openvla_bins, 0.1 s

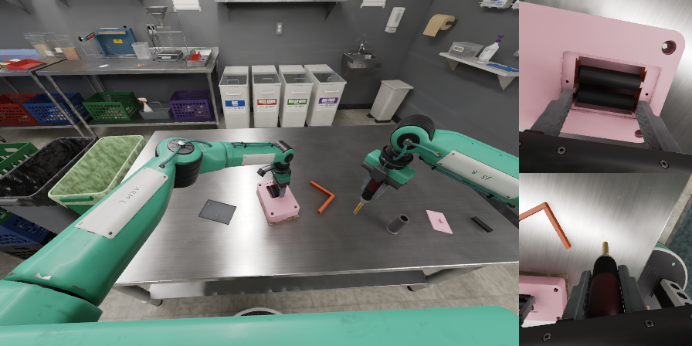R 353 55 560, -1 70 71, 53 61 -59, 30. L 87 69 816, 0 71 71, -29 -67 68, 75. Base. Camera 708, 0 -70 -72

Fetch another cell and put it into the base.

128 128 128 128 128 128 22 128 126 126 128 128 128 174 128 128 128
